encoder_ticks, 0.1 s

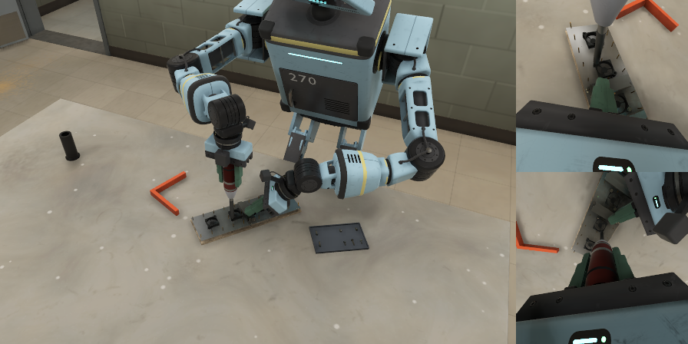R joints 114 15 -79 72 -97 98 -125, 591 -76 174, 0 0 -100, -1 100 -1, 36. L joints 88 26 -78 91 -111 40 -9, 558 -36 43, 27 -69 -67, -94 -35 -1, 0. Torso joints 387. Base. Camera 1352 357 921, -70 -32 -64, -42 91 0
3350,2221,1151,2869,947,3168,628,36,3049,2341,1156,3088,786,2503,1945,0,387,0,0,2048

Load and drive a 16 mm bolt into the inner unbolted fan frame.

3358,2218,1156,2863,952,3176,626,27,3048,2338,1153,3082,785,2505,1944,0,387,0,0,2048
